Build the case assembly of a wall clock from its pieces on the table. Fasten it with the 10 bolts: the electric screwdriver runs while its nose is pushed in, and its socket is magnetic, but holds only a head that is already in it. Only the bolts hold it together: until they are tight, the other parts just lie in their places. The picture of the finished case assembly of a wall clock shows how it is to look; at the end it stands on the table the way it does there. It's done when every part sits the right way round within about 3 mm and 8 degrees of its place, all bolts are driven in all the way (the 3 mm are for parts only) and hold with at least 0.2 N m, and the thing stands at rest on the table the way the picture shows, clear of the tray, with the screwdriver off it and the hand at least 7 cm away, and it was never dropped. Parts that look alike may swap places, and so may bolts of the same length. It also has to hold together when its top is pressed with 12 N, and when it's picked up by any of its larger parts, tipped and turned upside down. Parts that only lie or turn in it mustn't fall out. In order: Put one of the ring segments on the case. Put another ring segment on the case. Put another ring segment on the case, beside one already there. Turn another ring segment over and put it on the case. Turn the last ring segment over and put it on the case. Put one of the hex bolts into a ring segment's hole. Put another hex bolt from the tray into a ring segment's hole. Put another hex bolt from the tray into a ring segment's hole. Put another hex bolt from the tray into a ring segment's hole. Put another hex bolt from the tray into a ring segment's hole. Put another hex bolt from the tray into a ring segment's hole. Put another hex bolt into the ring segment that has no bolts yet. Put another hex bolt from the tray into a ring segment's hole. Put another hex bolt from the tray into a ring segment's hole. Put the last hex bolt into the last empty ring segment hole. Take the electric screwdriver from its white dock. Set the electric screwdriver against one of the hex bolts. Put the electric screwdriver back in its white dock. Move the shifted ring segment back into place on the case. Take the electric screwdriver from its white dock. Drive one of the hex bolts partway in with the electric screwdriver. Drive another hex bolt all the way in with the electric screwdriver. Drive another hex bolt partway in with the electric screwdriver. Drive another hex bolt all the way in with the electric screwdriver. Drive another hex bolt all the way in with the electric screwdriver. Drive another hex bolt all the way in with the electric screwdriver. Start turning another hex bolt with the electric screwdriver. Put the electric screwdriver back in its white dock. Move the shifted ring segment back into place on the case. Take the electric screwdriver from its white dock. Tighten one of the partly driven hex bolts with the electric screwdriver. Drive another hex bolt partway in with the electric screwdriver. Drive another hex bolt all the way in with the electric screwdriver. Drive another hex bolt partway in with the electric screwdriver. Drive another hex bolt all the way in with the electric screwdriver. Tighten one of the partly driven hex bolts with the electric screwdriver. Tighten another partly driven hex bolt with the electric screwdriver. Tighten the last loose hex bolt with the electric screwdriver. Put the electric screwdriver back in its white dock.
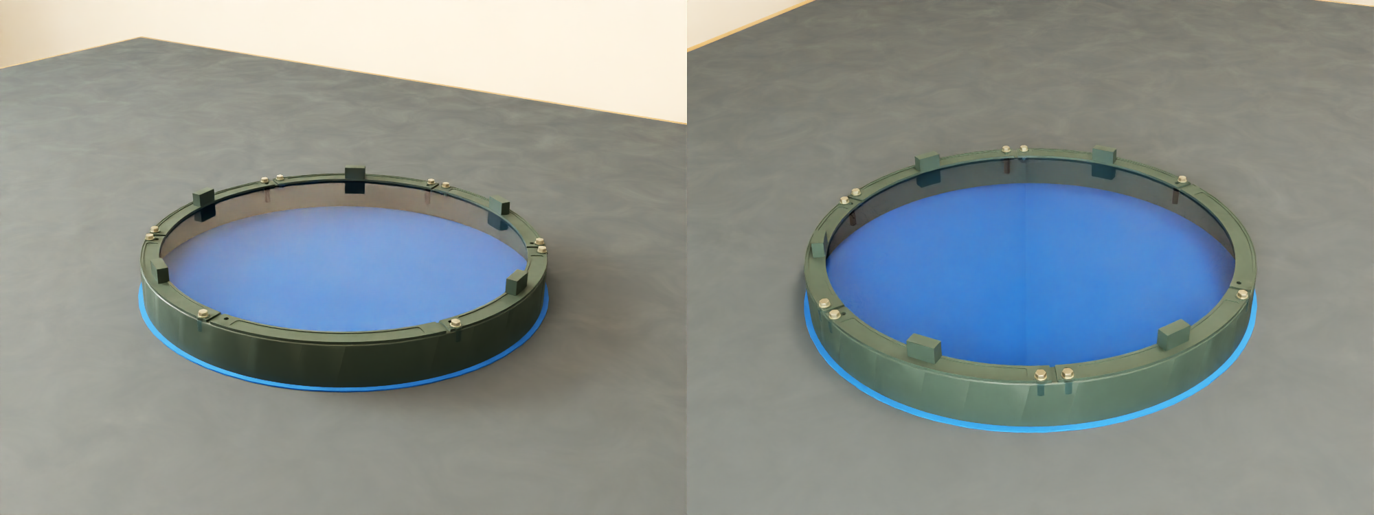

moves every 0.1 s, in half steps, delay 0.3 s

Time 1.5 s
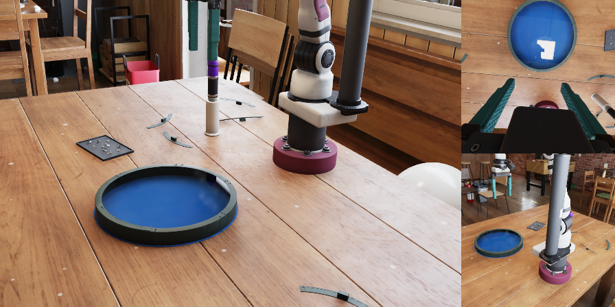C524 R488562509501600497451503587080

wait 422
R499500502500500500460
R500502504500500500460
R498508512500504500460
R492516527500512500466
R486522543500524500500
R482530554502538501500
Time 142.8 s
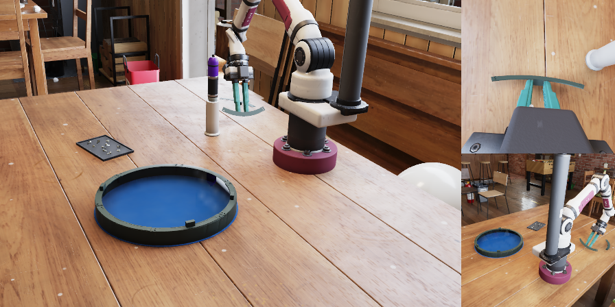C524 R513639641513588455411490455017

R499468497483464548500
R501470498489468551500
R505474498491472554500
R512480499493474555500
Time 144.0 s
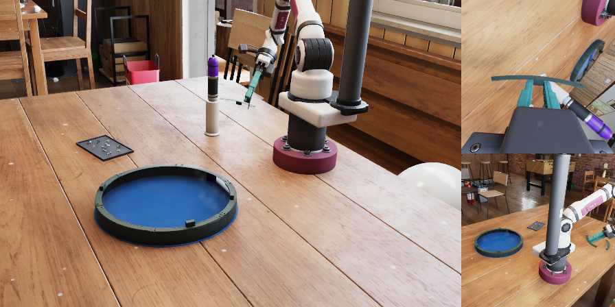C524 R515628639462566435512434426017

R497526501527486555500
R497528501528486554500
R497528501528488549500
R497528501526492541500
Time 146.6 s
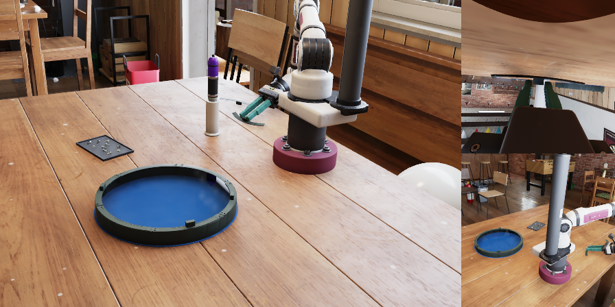C524 R513642639428541444563504422028

R500494500
R502490501500498496500
R503488499499496488500
R504484500502492476500
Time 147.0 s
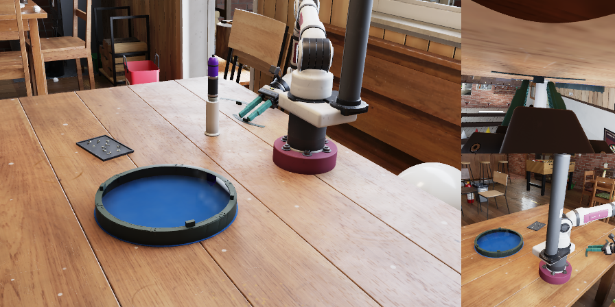C524 R513641639428541444563504422030

R507482499506488460500
R510482499510484451500
R512484499515484447500
R511484501522484446500
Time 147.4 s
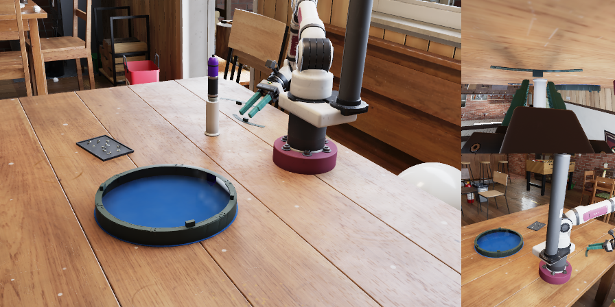C524 R514639639437551442566496425030

R510484503530484448500
R507484504537486452500
R504484502542490459500
R497486501548494469500
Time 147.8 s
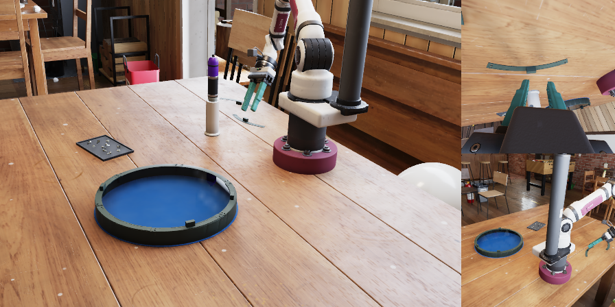C524 R516636639469578446569480431030

R489492499550496479500
R487500500548498487500
R492512502539504496500
R495518504529506502500
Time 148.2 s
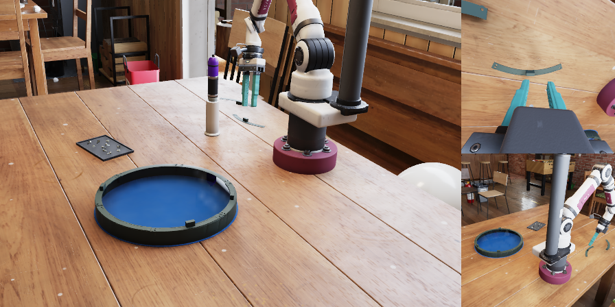C524 R517633640496597475568484429030

R496518503517502502500
R497514501508500502500
R500510500
R500506500
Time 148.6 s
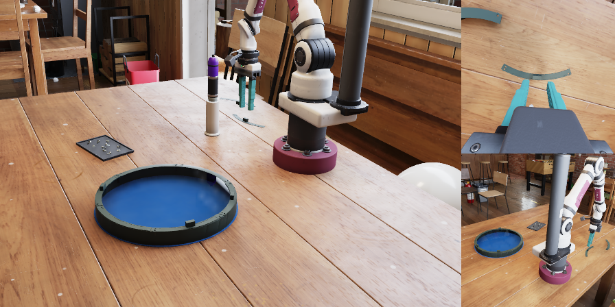C524 R515636641498600501567502426030

hold
hold
hold
hold
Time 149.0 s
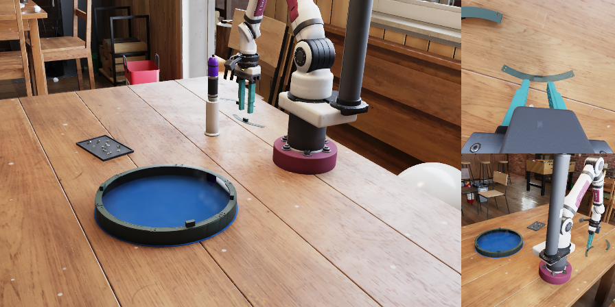C524 R514638641498600503567503426030

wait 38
R500502500
R500506500
R501518498
R501530498
R501532498
R500526500503498499500
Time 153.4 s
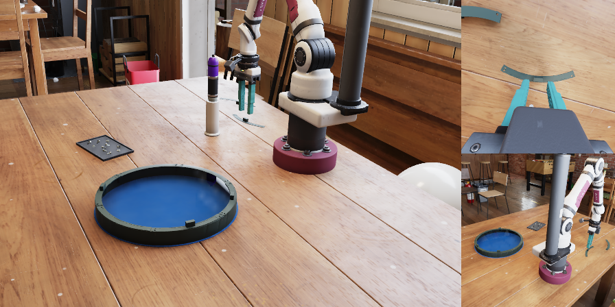C524 R515639641498600503567503426030

R500516500
R500508500500500500500
hold
hold
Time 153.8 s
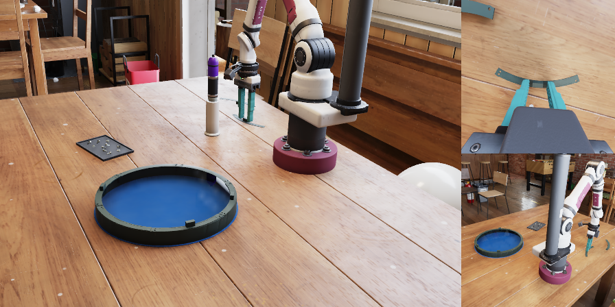C524 R515645640498600503568504426030

hold
R500500500500500500484
hold
hold
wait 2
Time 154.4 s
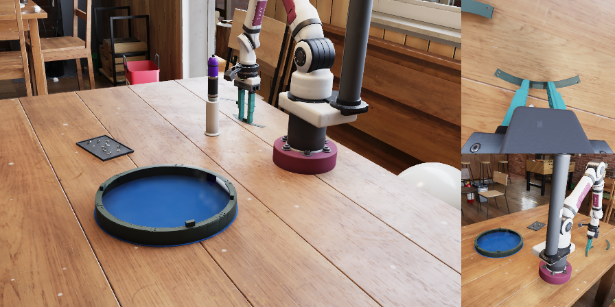C524 R515646641498600503567503426030

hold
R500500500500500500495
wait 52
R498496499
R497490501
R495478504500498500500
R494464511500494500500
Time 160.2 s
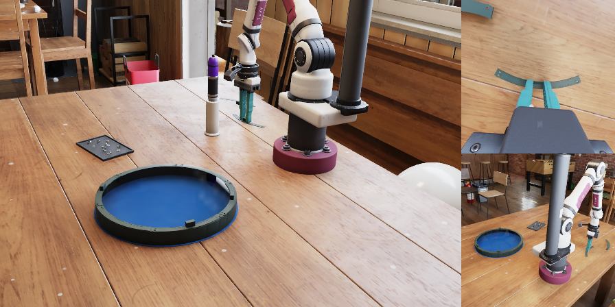C524 R515646641498600503567504426017

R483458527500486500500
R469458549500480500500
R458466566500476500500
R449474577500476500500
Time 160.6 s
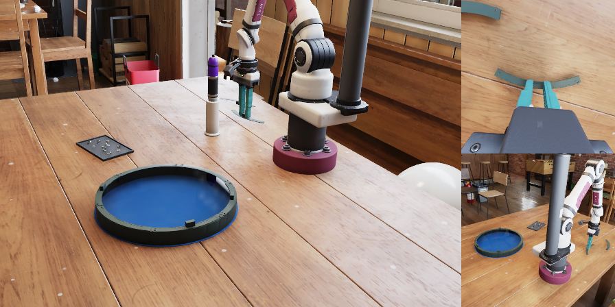C524 R513640642498600503570504428017

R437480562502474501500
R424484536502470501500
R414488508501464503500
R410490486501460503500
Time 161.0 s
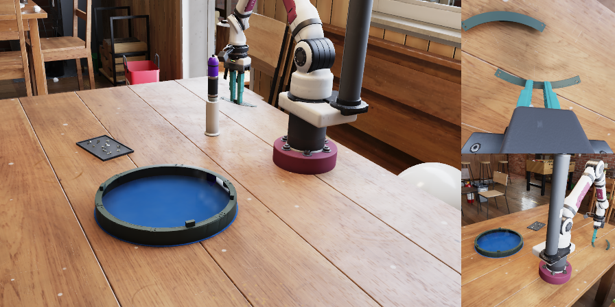C524 R506634654498600502580502440018

R410492472501456503500
R413494464501454503500
R417496460499452502500
R419496456499452502500
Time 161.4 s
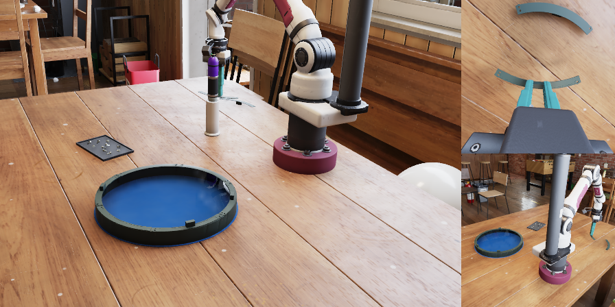C524 R486630657498600502594503465017

R422496451499452502500
R427496447499452502500
R430498440499452502500
R439500433499452502500
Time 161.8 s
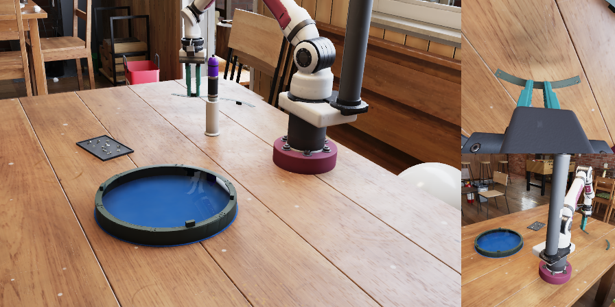C524 R471629649498600501600502496017

R450500428499450502500
R461498420499450502500
R478498415499452502500
R493500412497452501500
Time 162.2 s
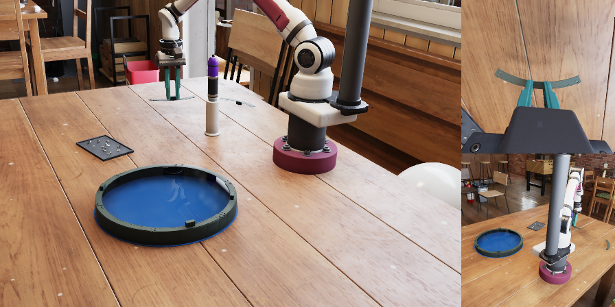C524 R456629637498600500595502531017

R507500411497452501500
R520498408498454499500
R528496410498454499500
R532496415498452499500
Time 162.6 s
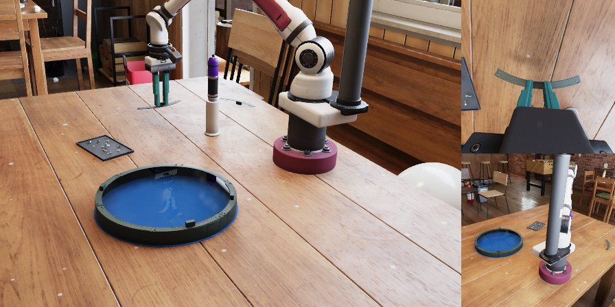C524 R451628619497600499578503563017

R534498416498452499500
R536498417498452499500
R537500418496452498500
R537502418497452496500
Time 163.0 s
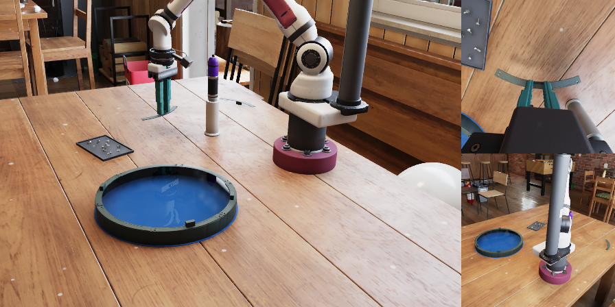C524 R456628601497600498551503586017

R537502418499452497500
R537502418498452499500
R537502418498450499500
R536502417498450499500
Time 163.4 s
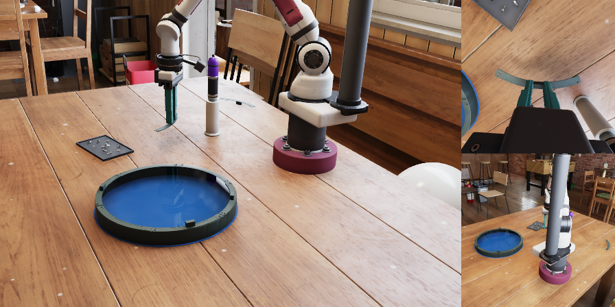C524 R464627583499600497518503598017

R535502419496448498500
R532500424496446498500
R532500429498446499500
R532500429498446499500
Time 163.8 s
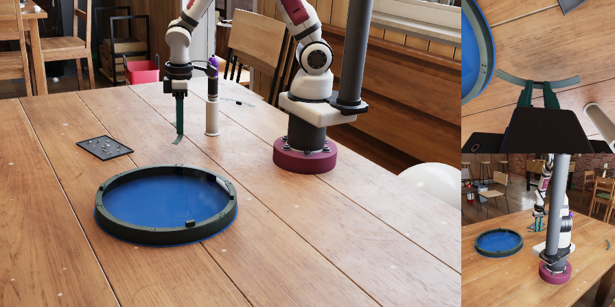C524 R471628566500600498481502598017

R533500422496448498500
R535500419496450498500
R534504421498456499500
R534506425498466499500
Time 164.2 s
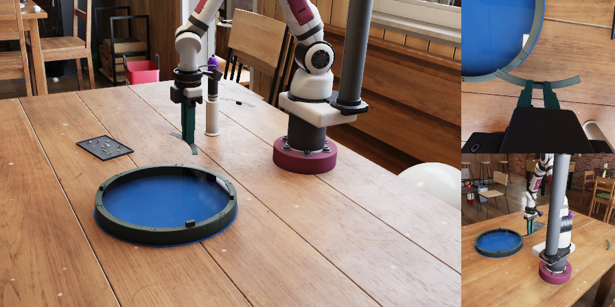C524 R478628550501600498444502583017

R526510444496476498500
R516512466496486498500
R509514484498494499500
R503512495
